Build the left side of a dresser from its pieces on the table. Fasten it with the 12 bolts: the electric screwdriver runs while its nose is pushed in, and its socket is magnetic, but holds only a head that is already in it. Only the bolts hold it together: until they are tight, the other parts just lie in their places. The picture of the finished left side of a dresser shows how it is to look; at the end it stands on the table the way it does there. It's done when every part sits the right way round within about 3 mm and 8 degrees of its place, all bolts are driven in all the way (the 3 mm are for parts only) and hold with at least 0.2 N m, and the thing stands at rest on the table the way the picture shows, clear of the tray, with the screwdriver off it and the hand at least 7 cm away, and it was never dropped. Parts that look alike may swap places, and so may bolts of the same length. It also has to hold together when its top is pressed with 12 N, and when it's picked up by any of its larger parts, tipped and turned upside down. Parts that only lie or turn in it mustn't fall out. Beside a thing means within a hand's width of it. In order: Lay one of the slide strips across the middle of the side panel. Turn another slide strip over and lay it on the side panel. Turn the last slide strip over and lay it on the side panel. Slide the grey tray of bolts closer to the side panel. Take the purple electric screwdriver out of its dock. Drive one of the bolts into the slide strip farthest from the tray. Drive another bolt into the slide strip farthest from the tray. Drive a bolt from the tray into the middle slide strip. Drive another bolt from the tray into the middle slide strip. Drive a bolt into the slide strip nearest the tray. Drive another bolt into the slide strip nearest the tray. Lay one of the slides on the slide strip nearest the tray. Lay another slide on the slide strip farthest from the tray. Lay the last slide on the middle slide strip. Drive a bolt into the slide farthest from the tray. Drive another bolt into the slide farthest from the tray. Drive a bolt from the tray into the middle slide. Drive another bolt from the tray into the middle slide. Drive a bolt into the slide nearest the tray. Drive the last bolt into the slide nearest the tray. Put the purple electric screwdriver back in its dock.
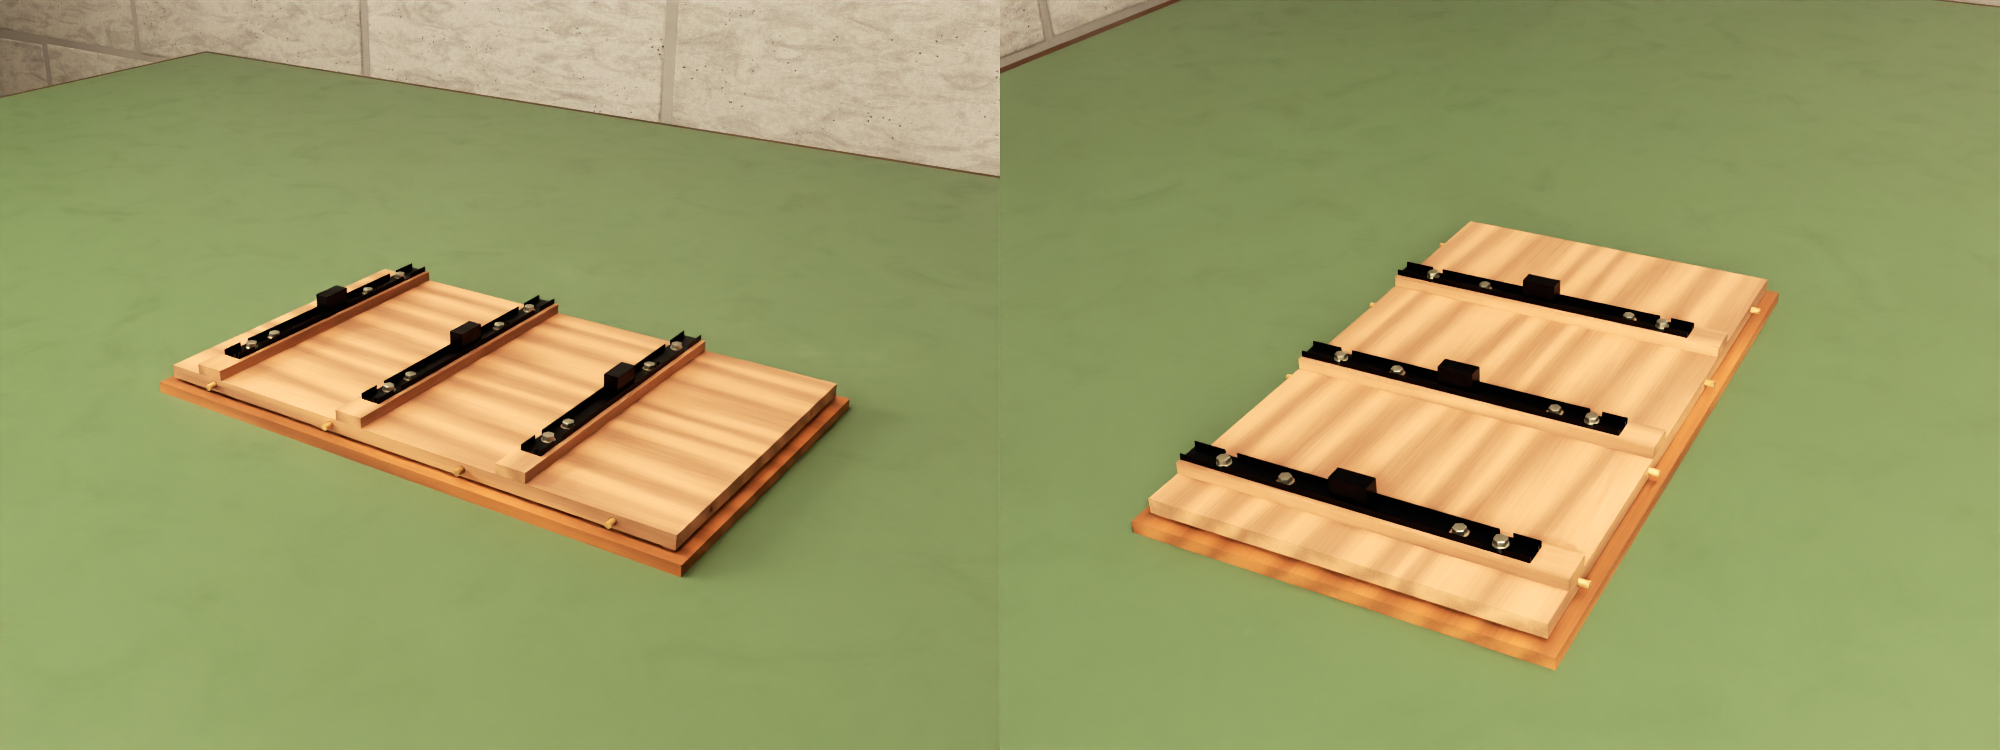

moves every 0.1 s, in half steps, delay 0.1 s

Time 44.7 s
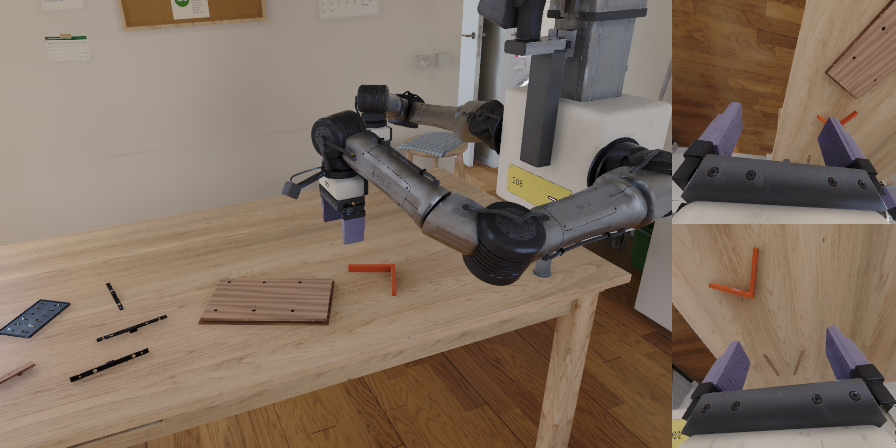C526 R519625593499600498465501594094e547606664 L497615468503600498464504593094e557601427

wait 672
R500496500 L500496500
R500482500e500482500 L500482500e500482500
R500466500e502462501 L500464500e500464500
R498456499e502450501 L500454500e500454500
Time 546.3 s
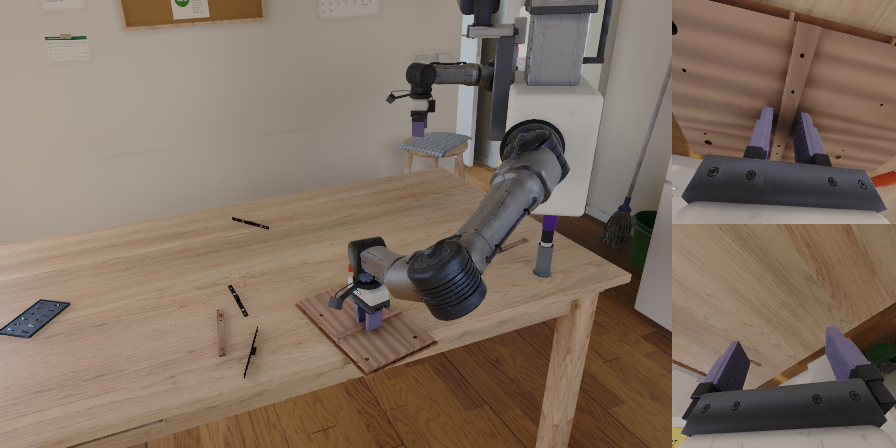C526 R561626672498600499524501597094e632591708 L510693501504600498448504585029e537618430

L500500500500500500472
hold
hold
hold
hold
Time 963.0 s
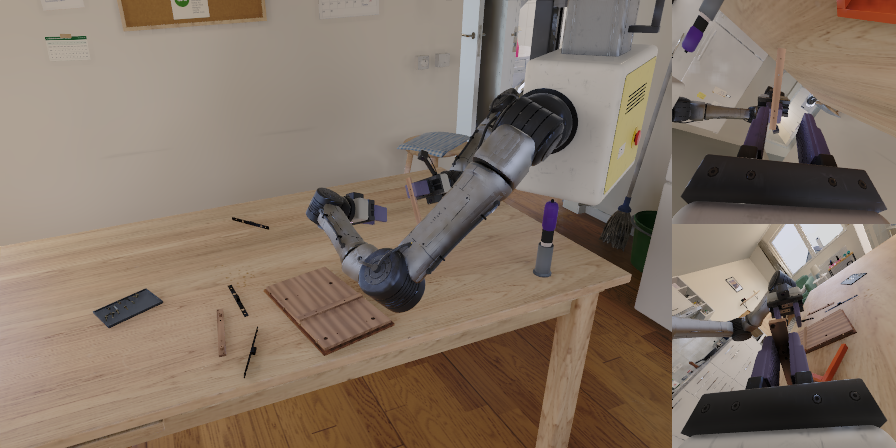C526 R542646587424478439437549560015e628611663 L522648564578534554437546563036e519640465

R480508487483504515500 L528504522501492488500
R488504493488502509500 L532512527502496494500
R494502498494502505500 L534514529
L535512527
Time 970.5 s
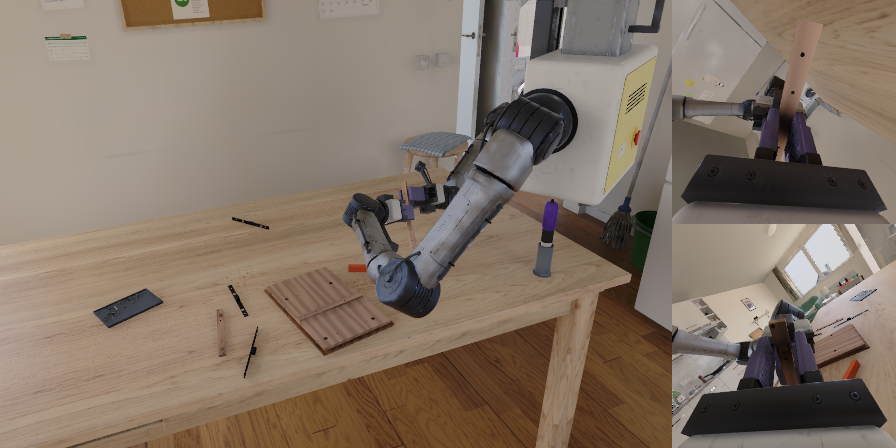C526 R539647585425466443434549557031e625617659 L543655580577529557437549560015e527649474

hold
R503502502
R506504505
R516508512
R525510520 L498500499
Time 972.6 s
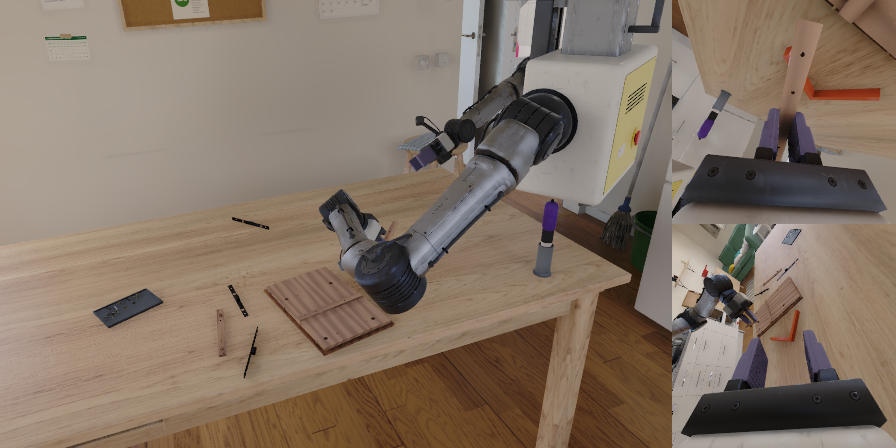C526 R552634617424542450476553581046e653581674 L519666536553580526433521571015e515623443

R519496530519504466500 L461514424487516533500
R521502529519504469500 L461516427487514533500
R525504527519504469500 L462518428489514534500
R524504524517504468500 L464518426489516534500
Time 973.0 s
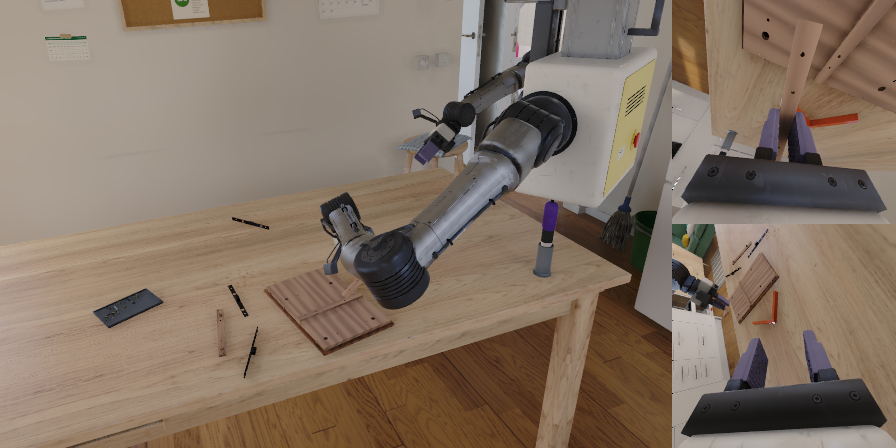C526 R556634624436565460490546588046e654574675 L511670519534593513437512577015e516612434

R527508521517502468500 L464518426487516533500
R528514519519502466500 L464518432488514531500
R529516518519504466500 L473526444492512527500
R529516515519504469500 L480536457494508521500
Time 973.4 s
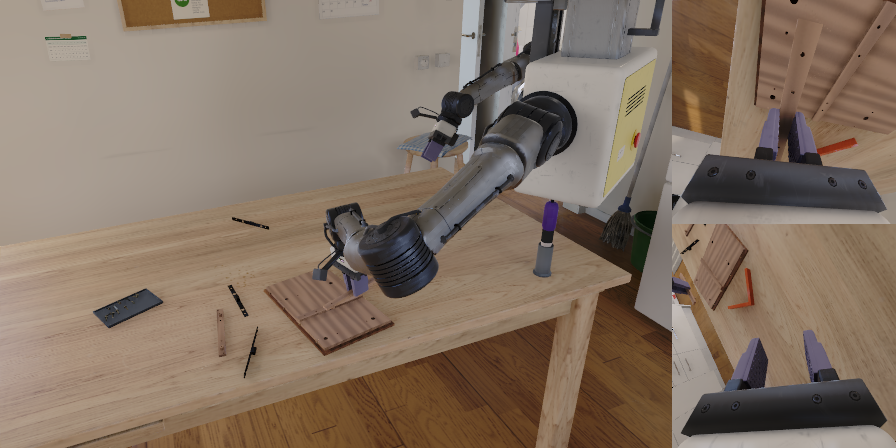C526 R563635628453583471502534594046e652568674 L503675504511599502445505583015e518602427

R533518513519504469500 L487542475496504512500
R536520513519504466500 L491542488
R535524510519504466500 L495534496
R537528508517502468500 L500524500
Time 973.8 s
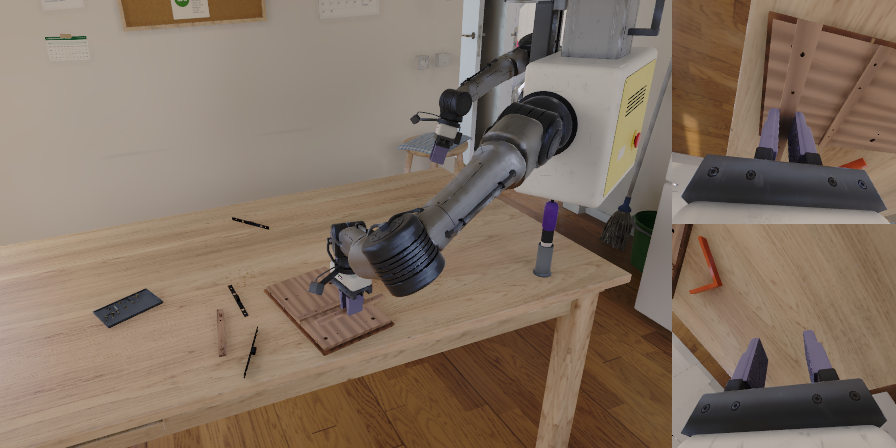C526 R570639631474595484512519597046e646565673 L500683499504600499447503585015e519605426

R535526507518502471500 L500512500
R531524506515502474500 L500504500
R522518504512502479500
R518514504508502486500
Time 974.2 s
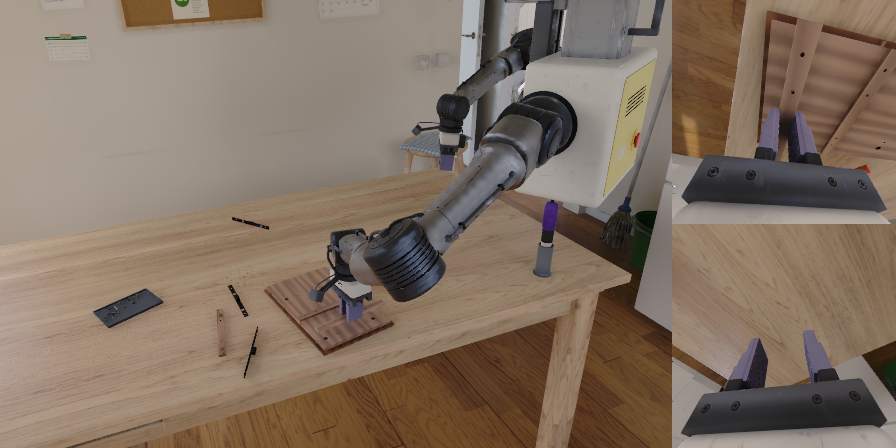C526 R577644632494600496516505599046e640563672 L500686499504600499447503585015e519606427

R510508503505502494500
hold
hold
hold
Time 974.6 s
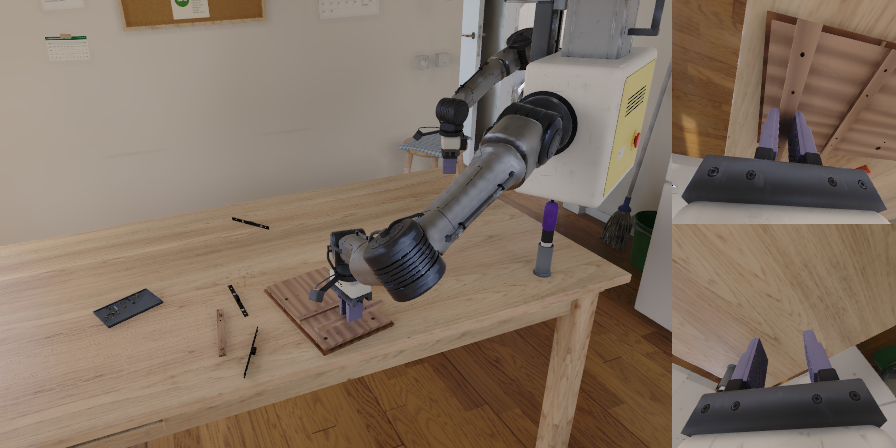C526 R579646633498600499517501599046e639563672 L500686499504600499447503585015e519606427

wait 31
L500502500
L500504500
L502508501
L502510501
L502510501
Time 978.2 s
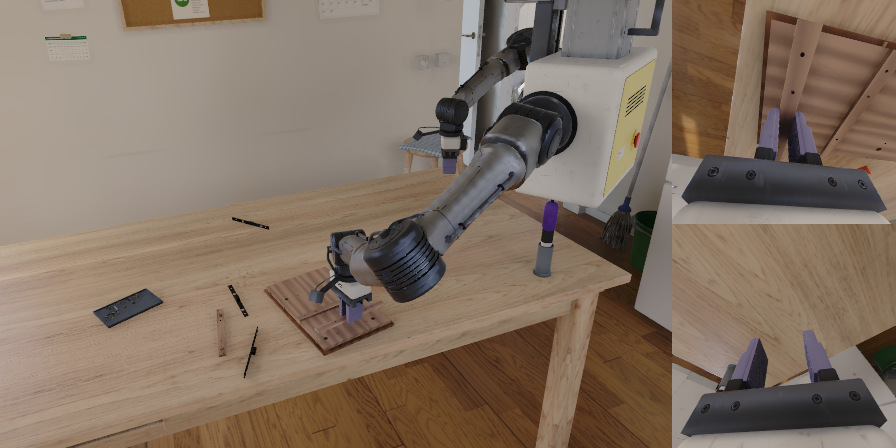C526 R579646633498600499517501599046e639563672 L500687499504600499447503585015e519607427

L500510500
L500510500
L500510500
L502510501498500499500
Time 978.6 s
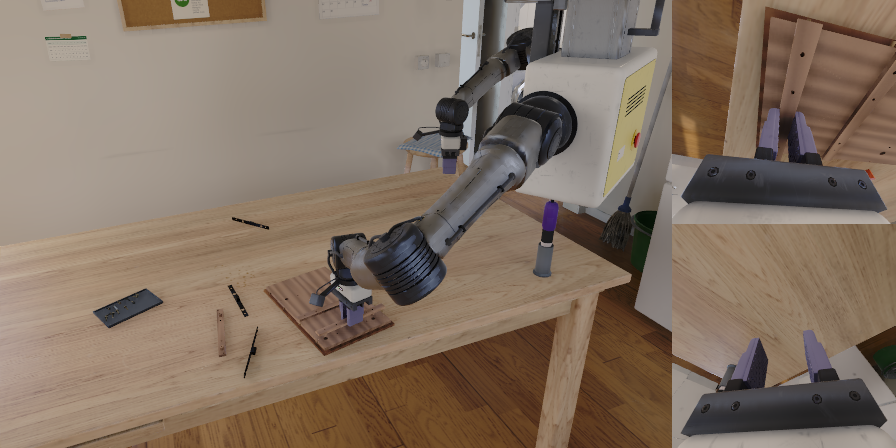C526 R579646633498600499517501599046e639563672 L500689499504600499447503585015e520608427

L502508501
L500508500
L500508500
L500508500
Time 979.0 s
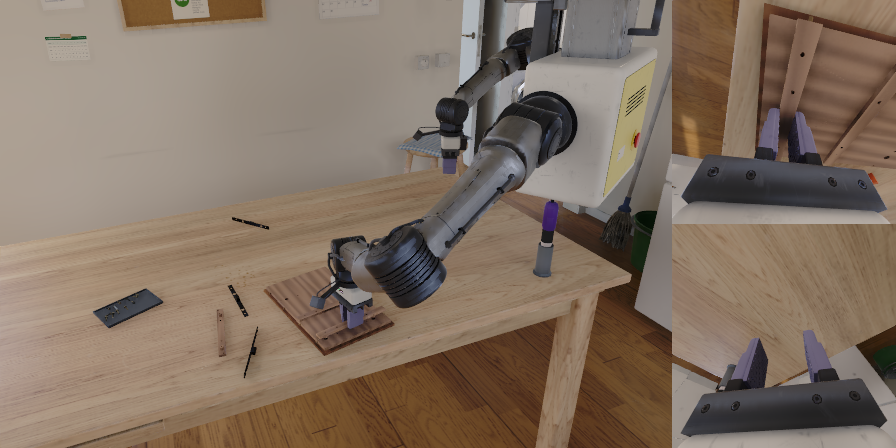C526 R579646633498600499517501599046e639563672 L500691499505600499447504585015e520610428

L500506500
L500506500
L501506498
L500500500500500500500
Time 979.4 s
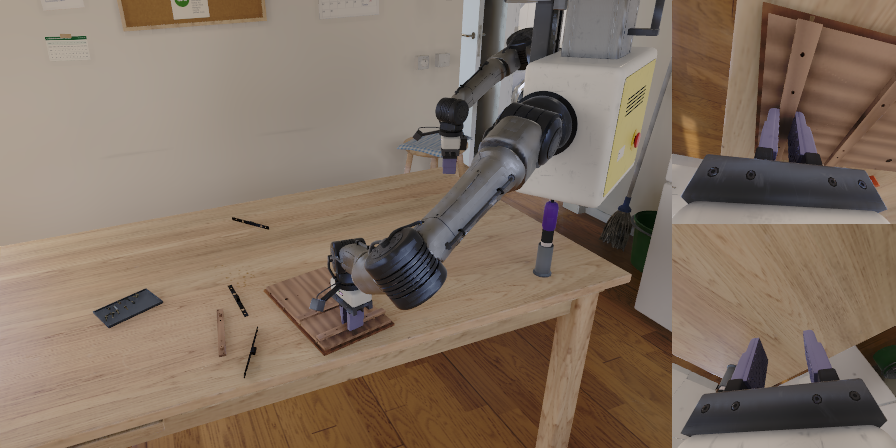C526 R579646633498600499517501599046e639563672 L501692499505600499447504585015e520611428

L501500498499500502500
hold
hold
hold
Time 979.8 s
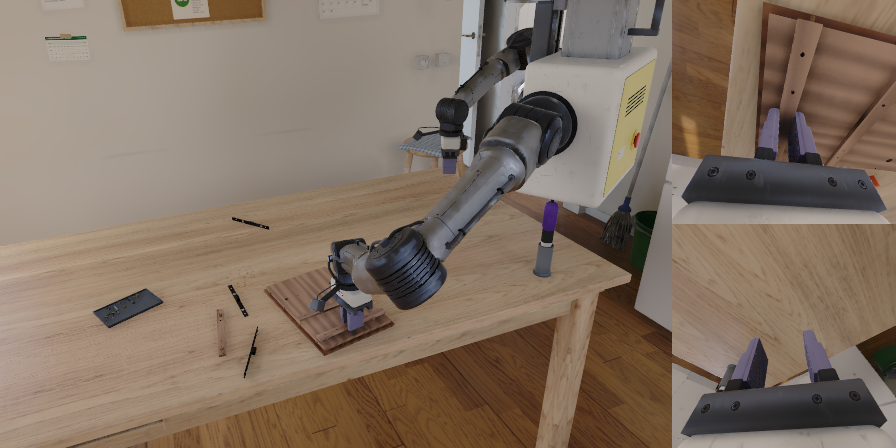C526 R579646633498600499517501599046e639564672 L501692499505600499447503585015e520610428

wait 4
L500502500
hold
L501504498
L501502498
hold
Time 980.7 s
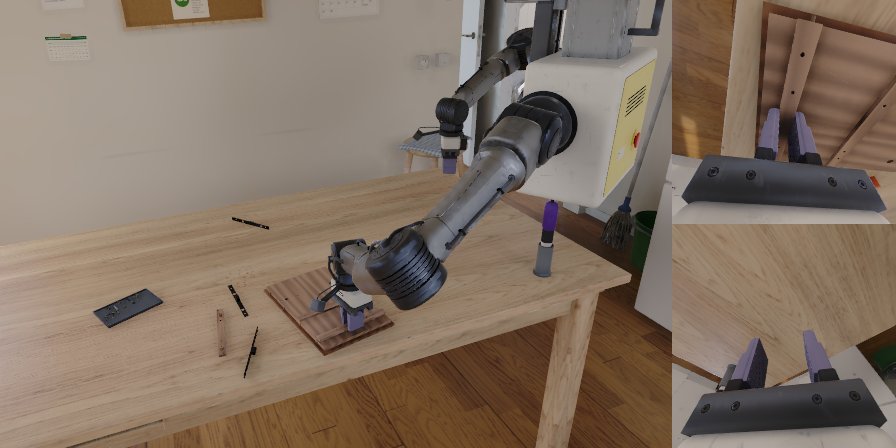C526 R579646633498600499517501599046e639563672 L501693499505600499447503585015e520611428

hold
L503500500500500500500
hold
L500500500
hold
L498500499500498500500
hold
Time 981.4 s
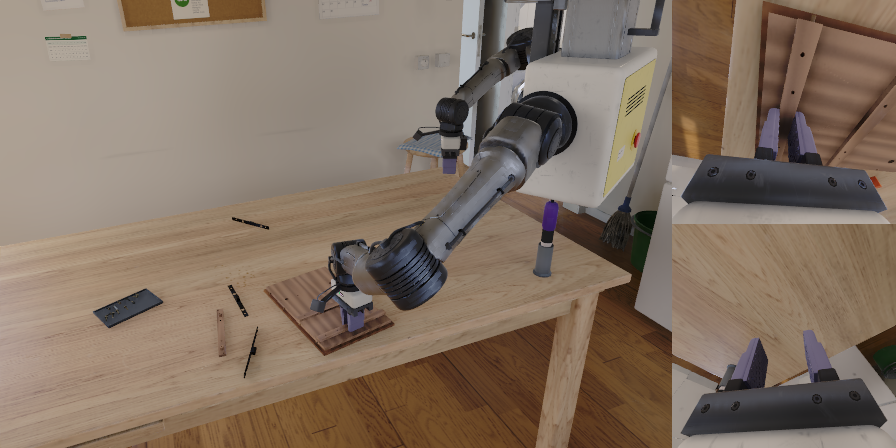C526 R579646633498600499517501599046e639563672 L501693499505600499447503585015e520611428

L498500499500500500500
L500502497500502500500
L500500500
L500500500
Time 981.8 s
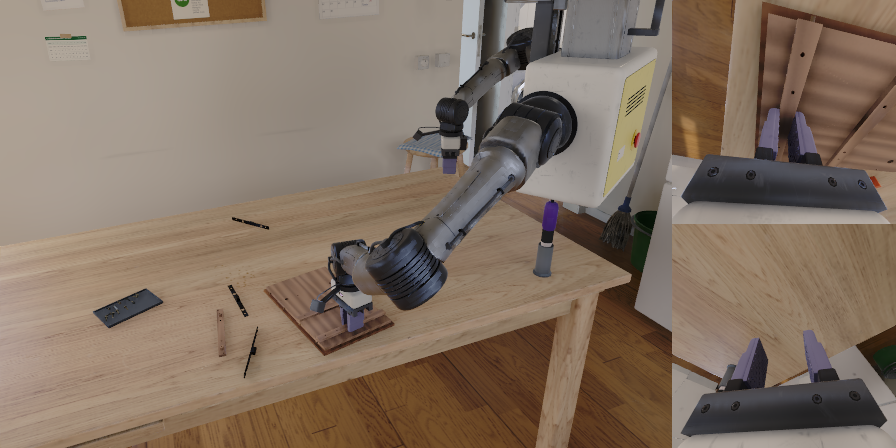C526 R579646633498600499517501599046e639563672 L501693499505600499447503585015e520611428

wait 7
L500502500
hold
L502504501
L502506501
L501508498
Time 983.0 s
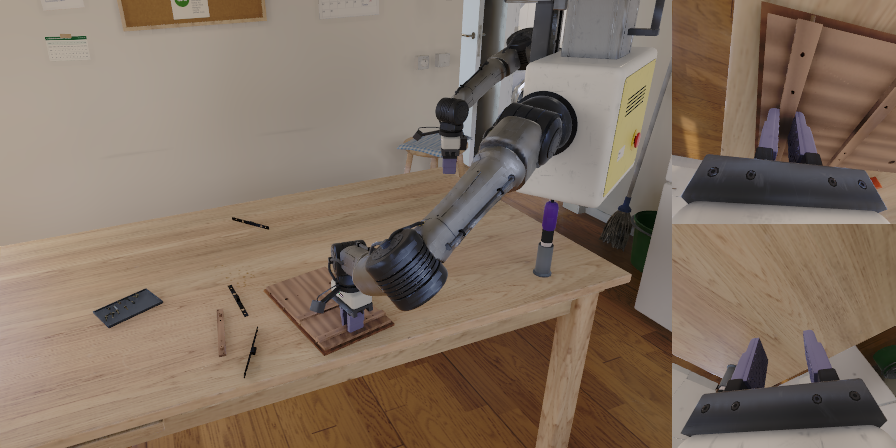C526 R579646633498600499517501599046e639563672 L501693499505600499447503585015e520611428

L501508498
L500500500500500500500
hold
hold
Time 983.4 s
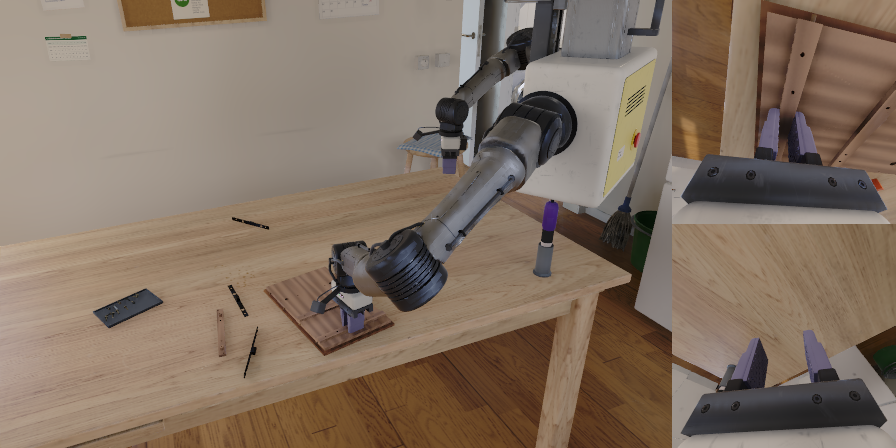C526 R579646633498600499517501599046e639564672 L501694499504600499447503585015e520612428

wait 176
L503500500500500500514
L503500500498500499512
hold
L500500500500500500500
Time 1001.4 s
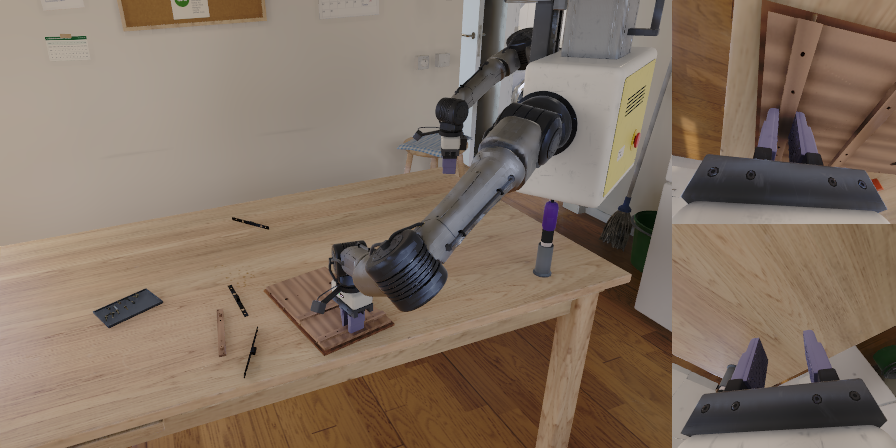C526 R579646633498600499517501599046e639563672 L501694499505600498447504585025e520612428

hold
hold
L500498500
L500492500
L500482500
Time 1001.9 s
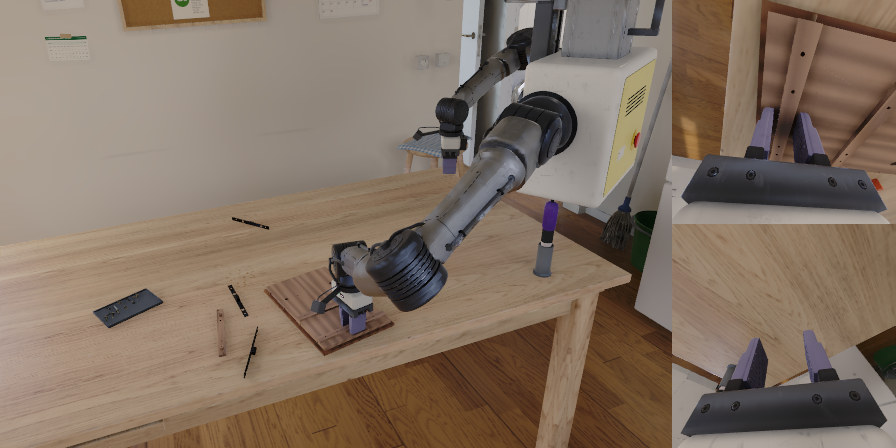C526 R579646633498600499517501599046e639563672 L501693499504600499447504585027e520611428

L500468500
L500452500
L500434503
L499424502
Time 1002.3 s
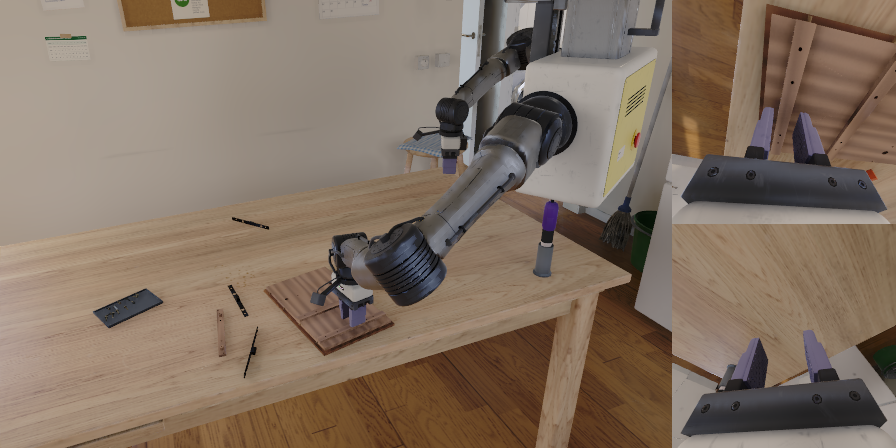C526 R579646633498600499517501599046e639563672 L501685499504600499447503585027e519605426

L500424500
L501432498
L500450500
L499470502
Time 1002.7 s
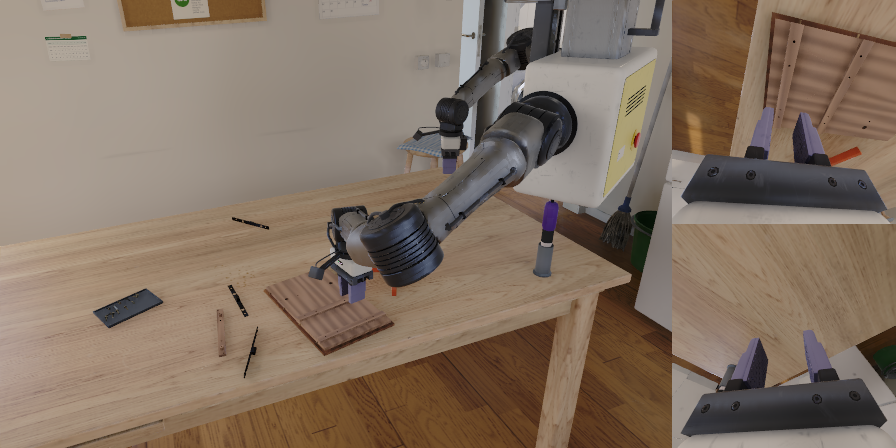C526 R579646633498600499517501599046e639563672 L501669499504600499447503585027e518596424

hold
L498498499
L498502499
hold
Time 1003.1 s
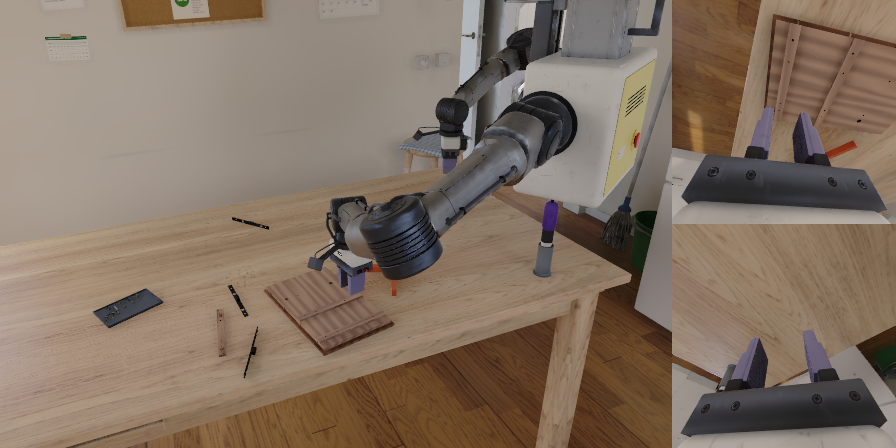C526 R579646633498600499517501599046e639563672 L501667499504600499447503585027e518595424

hold
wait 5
B503498500
B511494500
B523487500
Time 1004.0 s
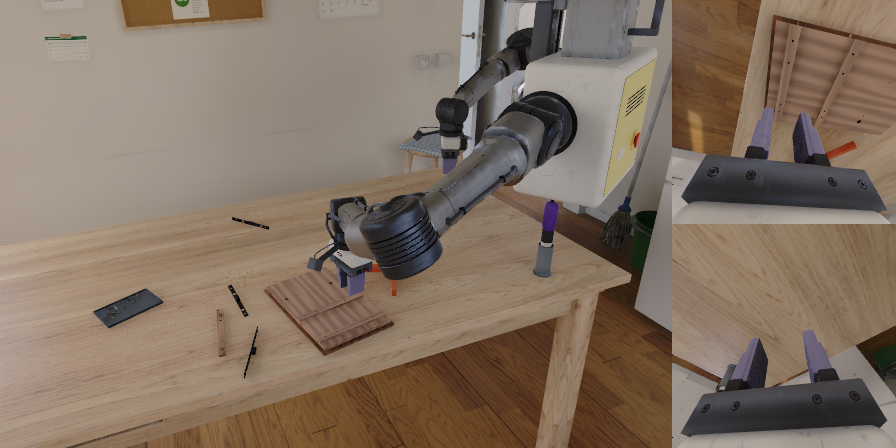C526 R579646633498600499517501599046e639563674 L501667500505600499447504585027e517595426

B534480500
B543475499
B549472499
B553470499
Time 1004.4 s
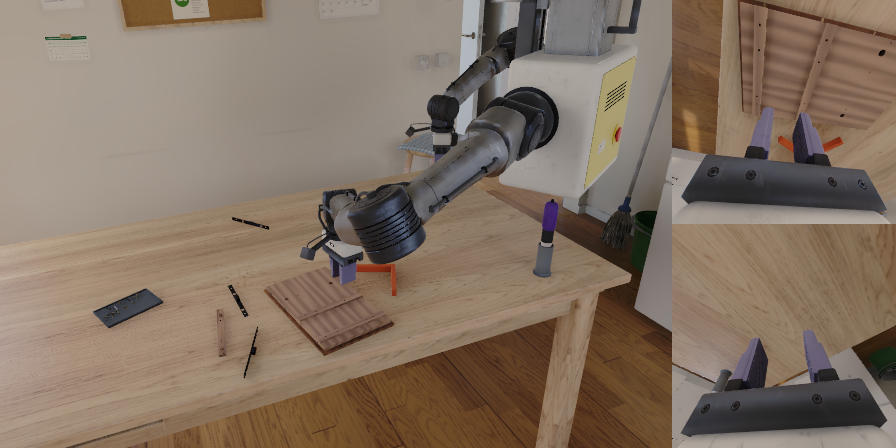C526 R572646650498600499517501598046e632563693 L494667517504600499447503585027e510595445

B555468500
B554469500
B551471499
B545474499
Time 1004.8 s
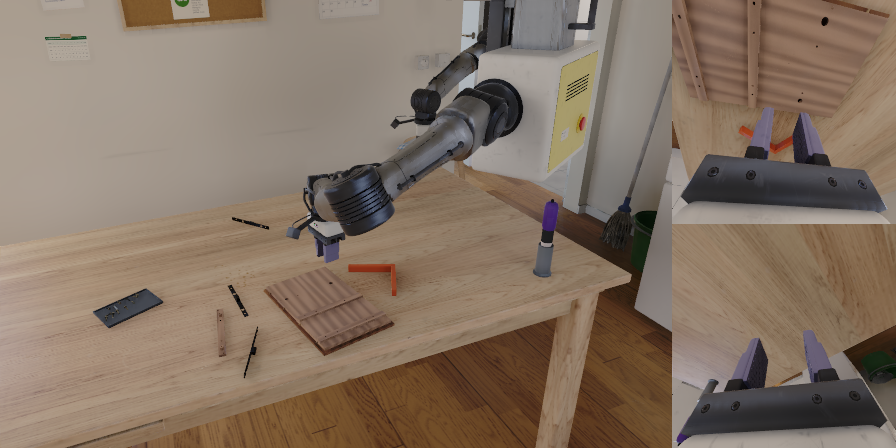C526 R562646676498600499517501598046e622563717 L484667542504600499447503585027e500595470

B537479500
B527485500
B516491500
hold
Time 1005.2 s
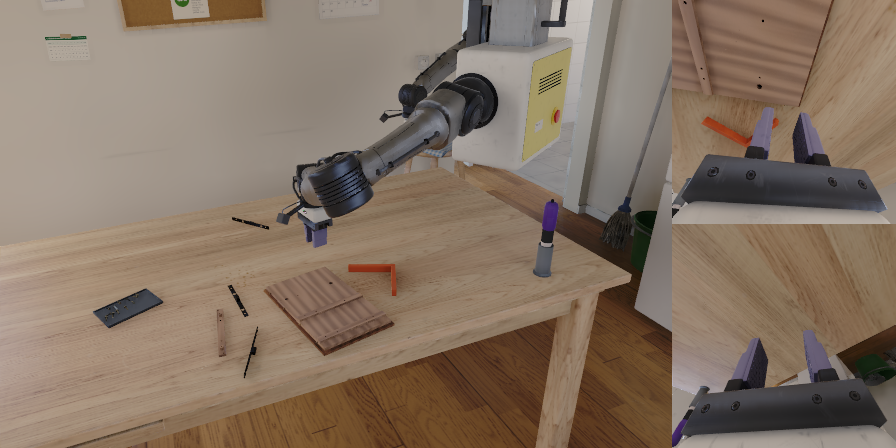C526 R556645692498600499518501598046e617564731 L477667558504600499448503585027e494595483

hold
hold
hold
hold
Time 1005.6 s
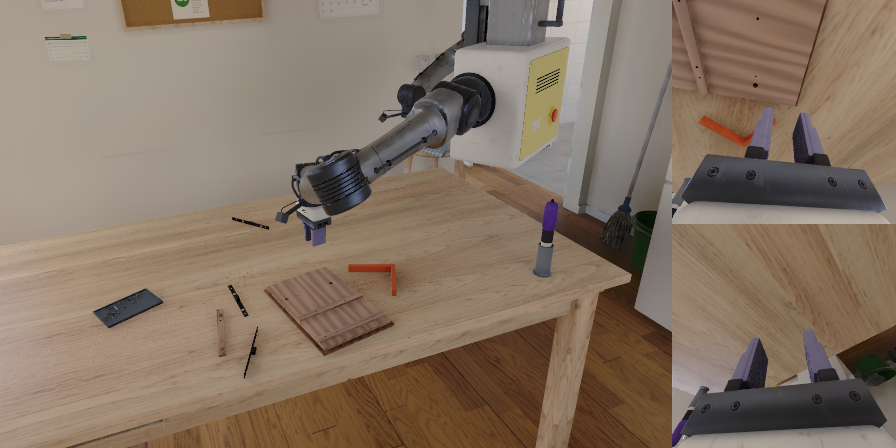C526 R556646691498600499518501598046e617564731 L478667558504600499447504585027e494595483

hold
hold
hold
hold
hold
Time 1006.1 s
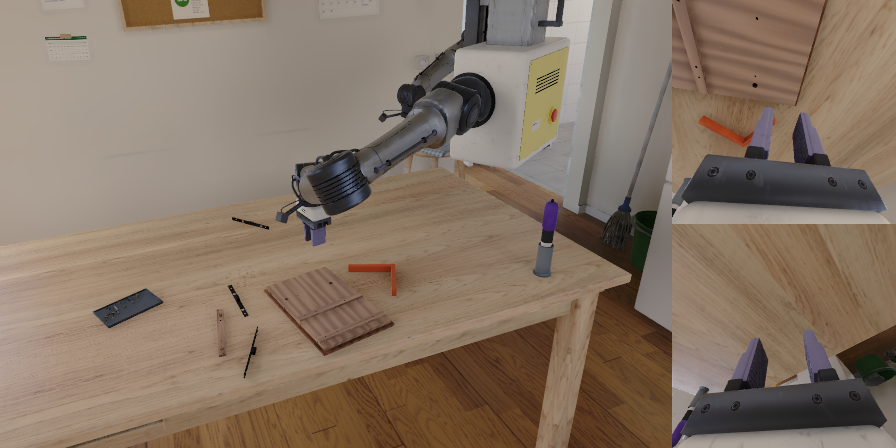C526 R556646692498600499518501598046e617563731 L478667558504600499448503585027e494595483

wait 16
L500500500500500500519
L494502495500496500500
L487504490500492500500
L474508482500486500500
L462512473500478500500
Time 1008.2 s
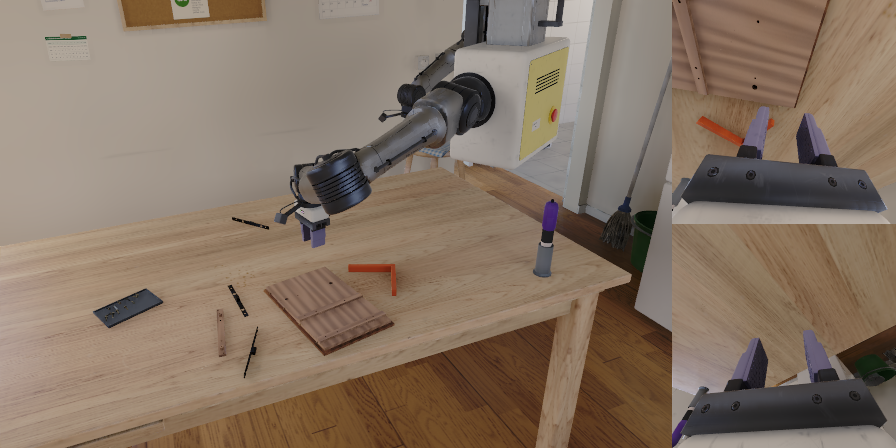C526 R556646692498600499518501598046e617563731 L476668557505600499444504583046e494594483

L451514465500470500500
L444514459500464500500
L440516456500464500500
L439518458499464502500
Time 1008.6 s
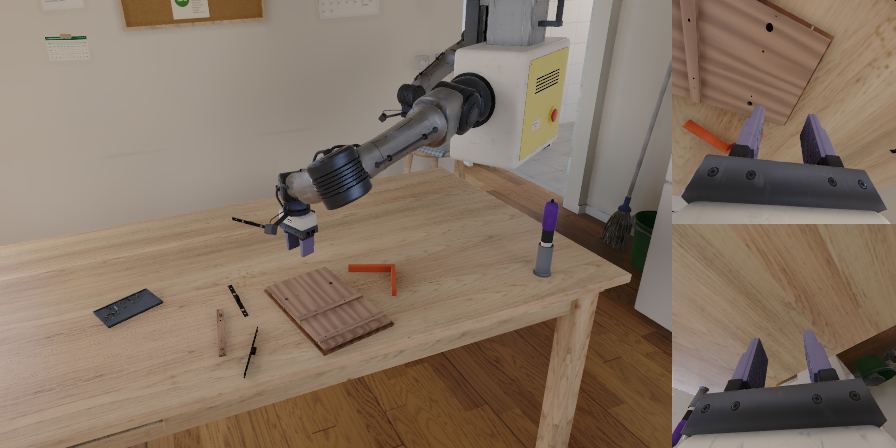C526 R556646692498600499518501598046e617563731 L465671550505600500426504568046e495591482

L439520458499464502500
L439518458500462500500
L439518458500462500500
L438518456499464502500
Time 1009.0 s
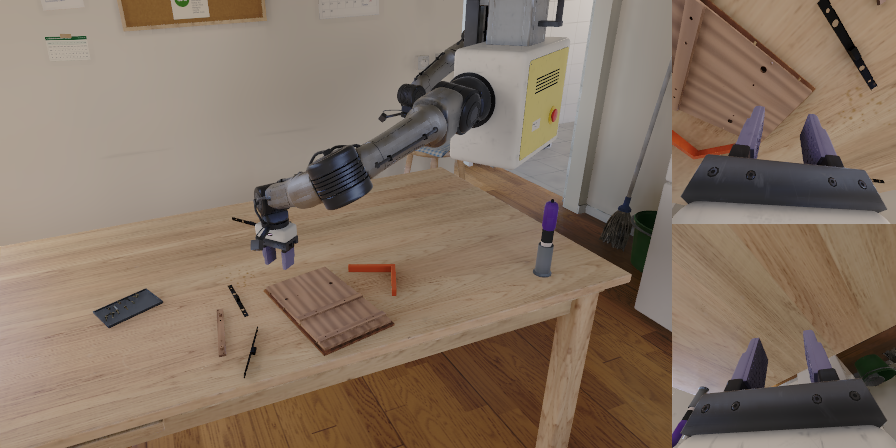C526 R556646692498600499518501598046e617563731 L452675541505600501411504545046e495593482

L439520455499464502500
L439522455502462501500
L440520453502464501500
L441516452499464502500
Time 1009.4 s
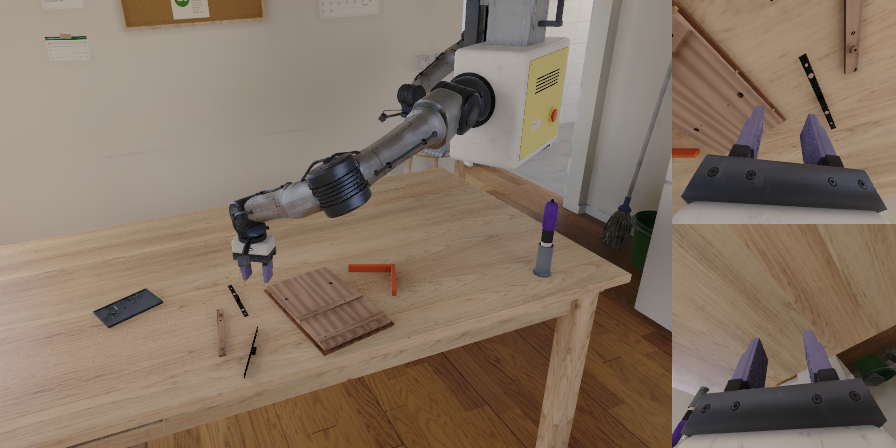C526 R556646692498600499518501598046e617563731 L438680532504600503402504519046e494598485

L442516455497464500500
L441518459499464502500
L444516464499466502500
L449514468499470502500
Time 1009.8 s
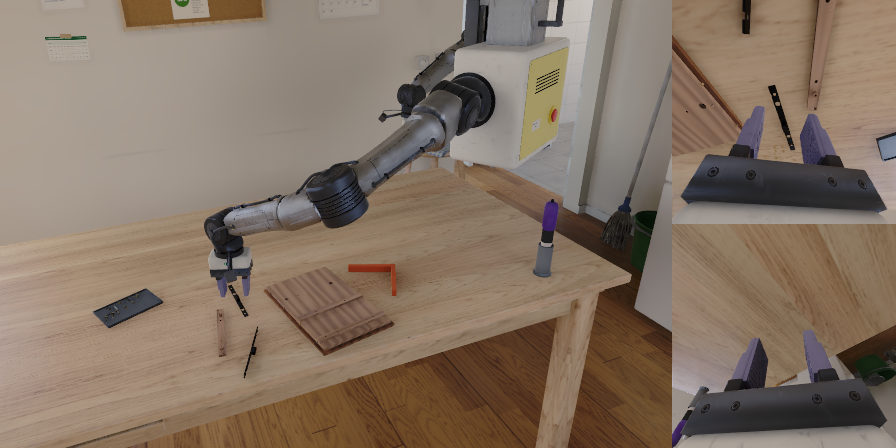C526 R556646692498600499518501598046e617563731 L425683523503600503400504492046e492606490

L460512476499478502500
L475508486500486500500
L489502494
hold
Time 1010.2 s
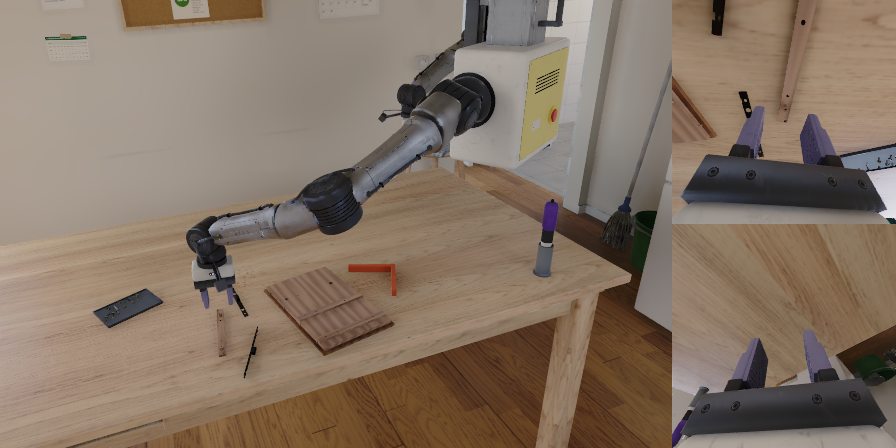C526 R556646692498600499518501598046e617563731 L418685518503600504403504477046e490610495

L500500500499500502500
hold
L500500500
hold
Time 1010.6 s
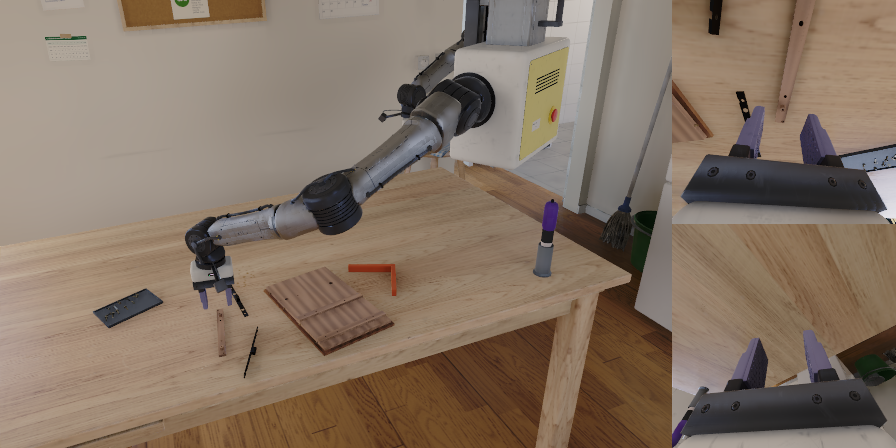C526 R556646692498600499518501598046e617563731 L418685518503600503403503477046e490610495

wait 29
L500500500500500500483
L500502500
L497508500
L499516502
L500524503
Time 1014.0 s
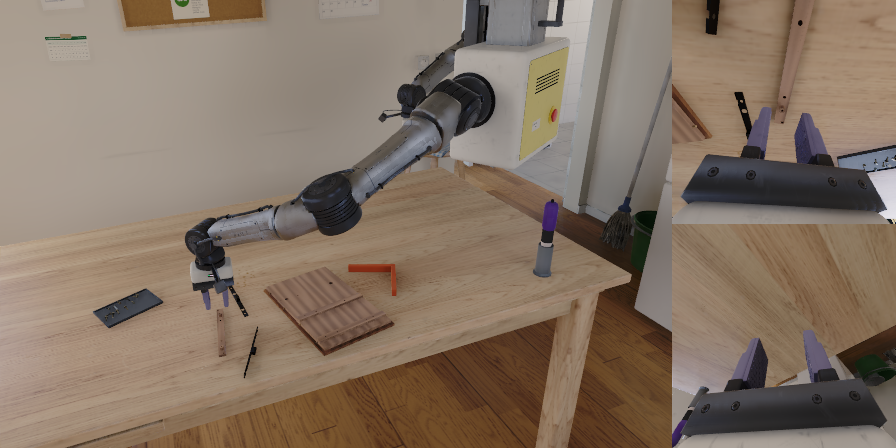C526 R556646692498600499518501598046e617563731 L417687519503600503403503477029e490612496

L502532501
L502536501
L500530503
L500520503
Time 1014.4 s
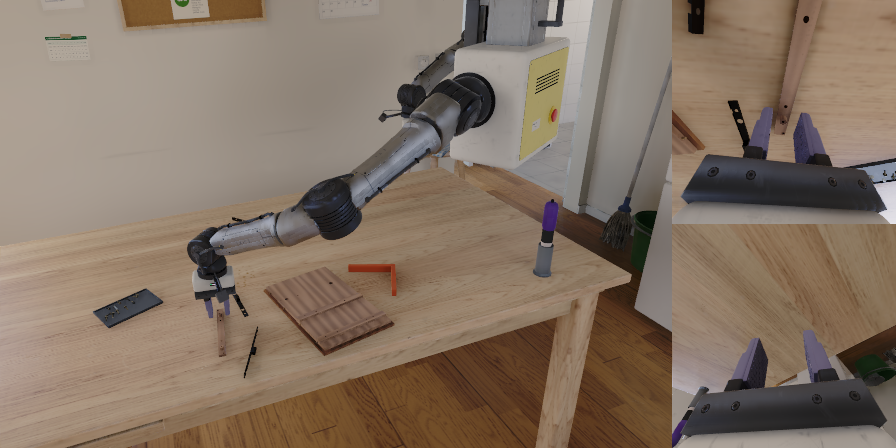C526 R556646692498600499518501598046e617563731 L418694519503600503403504477029e490616499

L499510502
hold
hold
hold
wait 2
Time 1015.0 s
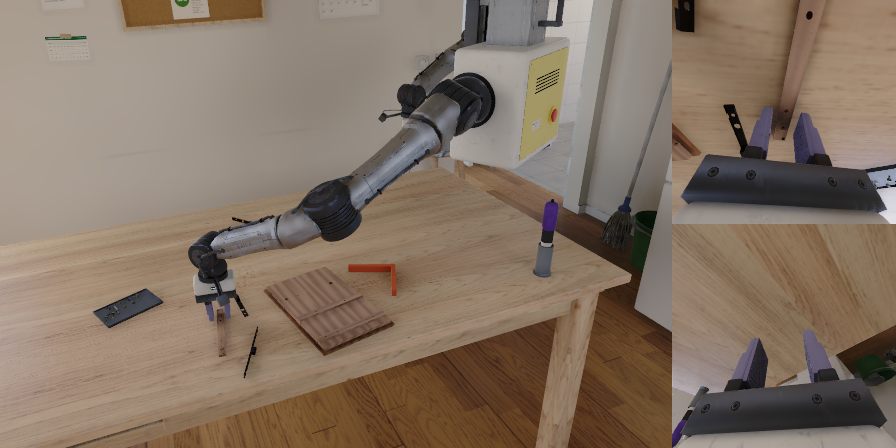C526 R556646692498600499518501598046e617563731 L417695519503600503403503477029e490616500

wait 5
L500502500
L500504500
L500508500
L500510500
L500512500
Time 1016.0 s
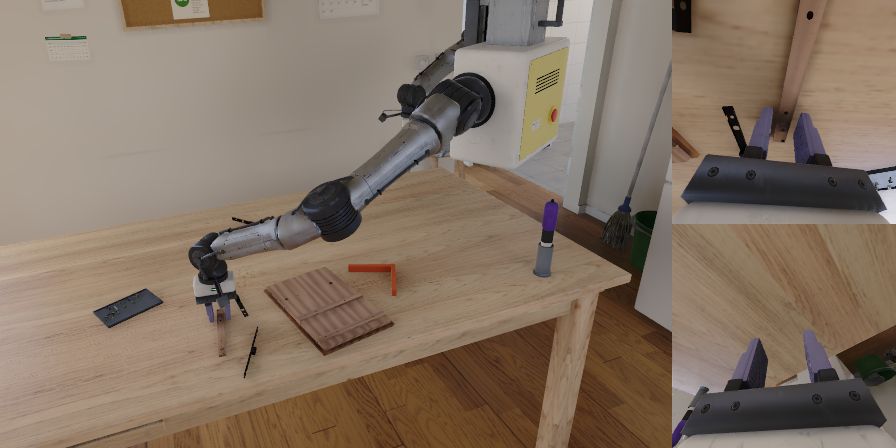C526 R556646692498600499518501598046e617563731 L417697519503600503403503477029e490617500

L500512500
L500510500
L500500500
hold
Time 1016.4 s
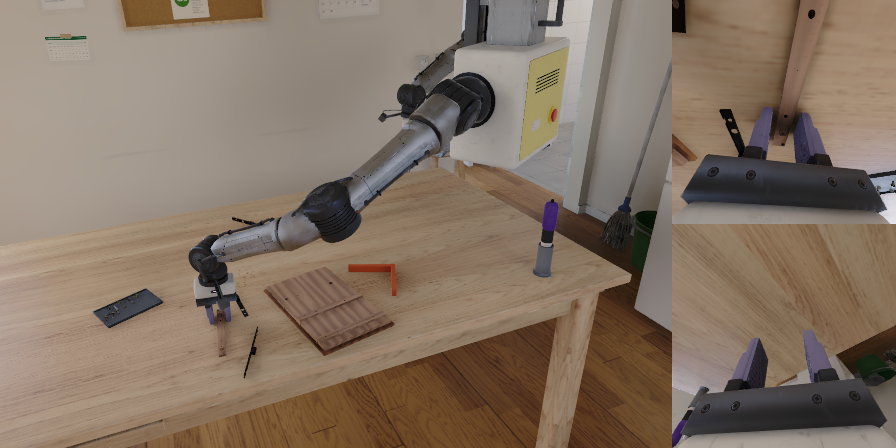C526 R556646692498600499517501598046e617564731 L417697519503600503403504477029e490618501

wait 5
L500500500500500500471
hold
L500498500
hold
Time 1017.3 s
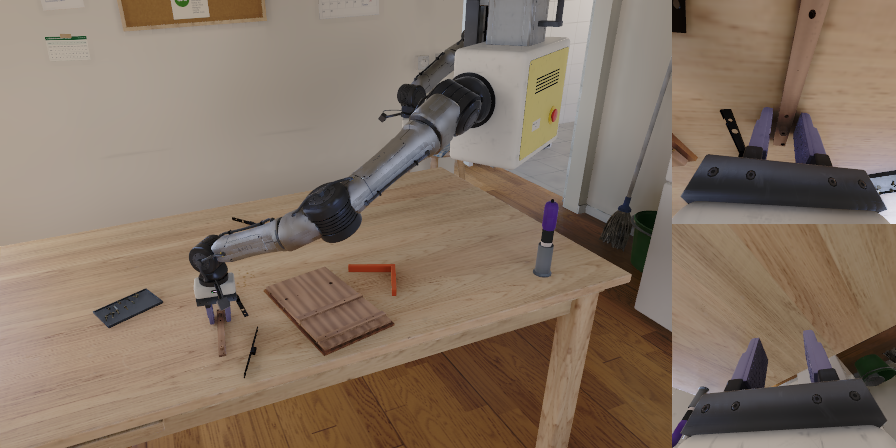C526 R556646692498600499518501598046e617563731 L417697519503600503403503477022e490618501

hold
hold
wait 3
L500496500
L499492502
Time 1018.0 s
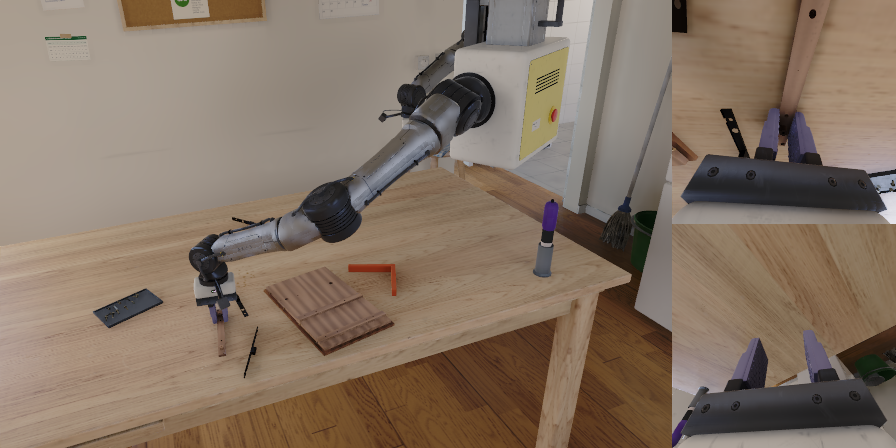C526 R556646692498600499518501598046e617563731 L417697519503600503403503477015e490618501

L499484502
L499476502
L498472499
L500474497
